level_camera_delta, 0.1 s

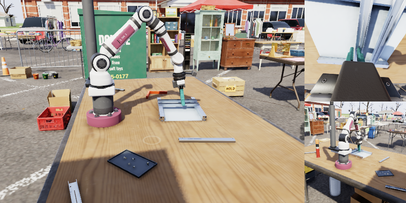R 170 412 1194, 17 99 0, -3 0 100, 10. Camera 455, 0 32 95, 100 0 0

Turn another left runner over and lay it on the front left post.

R500492500
